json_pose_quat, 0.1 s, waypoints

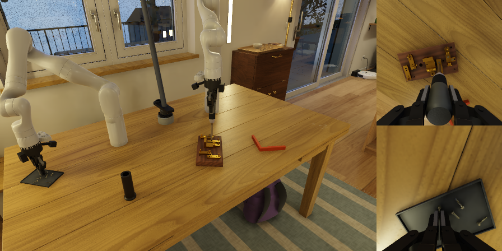R 121 -708 28, 1 1 -100, 95 32 2, 2. L 403 41 230, 1 0 -100, -63 78 0, 31. Camera 1186 -616 687, -73 49 -48, 57 82 -3
{"right": {"position": [0.121, -0.708, 0.028], "rotation": [0.004, 0.583, 0.812, 0.008], "gripper": 0.002}, "left": {"position": [0.403, 0.041, 0.230], "rotation": [0.005, -0.334, 0.942, 0.000], "gripper": 0.031}}

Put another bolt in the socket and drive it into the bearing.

{"right": {"position": [0.121, -0.708, 0.026], "rotation": [0.002, 0.583, 0.812, 0.005], "gripper": 0.000}, "left": {"rotation": [0.006, -0.340, 0.940, -0.001], "gripper": 0.000}}
